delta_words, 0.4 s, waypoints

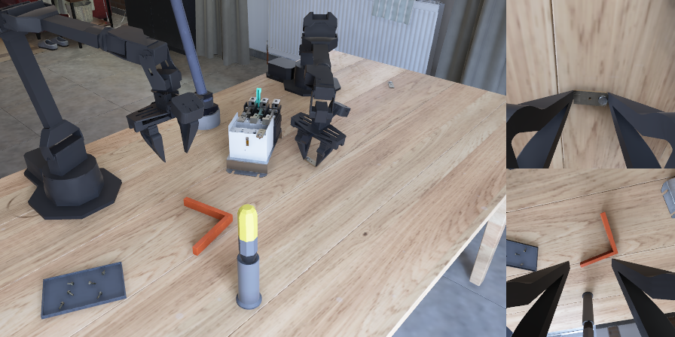R -162 475 803, 9 99 -5, 78 -4 63, 50. L 152 645 1053, -7 99 10, -71 -12 69, 39. Camera 664, 0 54 84, 100 1 0

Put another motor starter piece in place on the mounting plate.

L down 3 tipaway 0 open 15
